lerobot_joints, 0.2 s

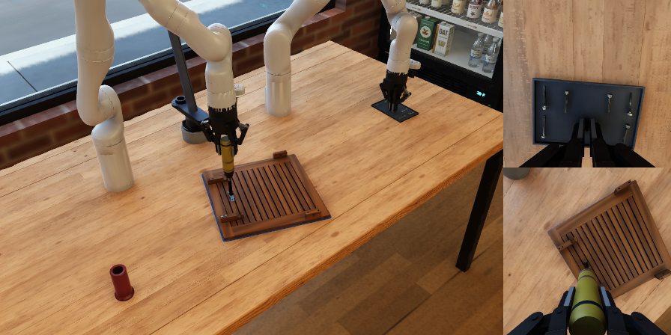R joints 13 18 -28 110 9 53 -98, 357 -112 954, 0 2 -100, 79 61 1, 33. L joints -41 39 10 113 -14 29 -29, 342 638 788, 2 0 -100, 100 0 2, 6. Camera 1337 -752 1770, -64 47 -61, 62 79 -4
{"right_j1.pos": 13.1, "right_j2.pos": 18.1, "right_j3.pos": -28.2, "right_j4.pos": 110.4, "right_j5.pos": 9.4, "right_j6.pos": 53.3, "right_j7.pos": -98.0, "right_grip.pos": 38, "left_j1.pos": -41.4, "left_j2.pos": 39.0, "left_j3.pos": 9.7, "left_j4.pos": 112.8, "left_j5.pos": -14.4, "left_j6.pos": 28.8, "left_j7.pos": -28.7, "left_grip.pos": 7}

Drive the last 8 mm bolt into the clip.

{"right_j1.pos": 13.1, "right_j2.pos": 18.0, "right_j3.pos": -28.3, "right_j4.pos": 110.3, "right_j5.pos": 9.4, "right_j6.pos": 53.4, "right_j7.pos": -97.9, "right_grip.pos": 27, "left_j1.pos": -41.3, "left_j2.pos": 39.1, "left_j3.pos": 9.8, "left_j4.pos": 112.5, "left_j5.pos": -14.4, "left_j6.pos": 28.9, "left_j7.pos": -28.8, "left_grip.pos": 0}
